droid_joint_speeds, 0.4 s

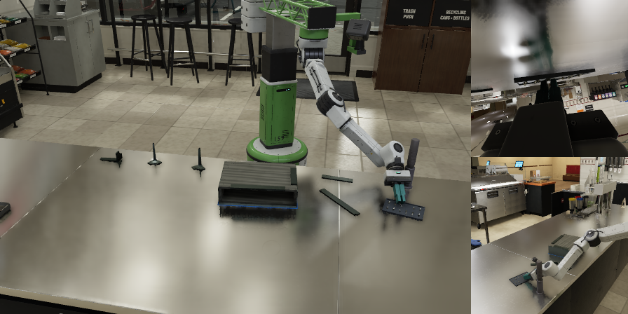R joints 17 74 -123 57 19 -52 -67, 1109 34 25, 79 -29 -53, 35 94 0, 6. Torso joints 369. Base. Camera 2322 -1020 965, -85 26 -45, 30 95 -1

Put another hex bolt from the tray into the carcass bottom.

[-0.01, -0.01, 0.00, -0.01, 0.00, 0.00, 0.00, 0.89, 0.000, 0.000, 0.000, 0.000]
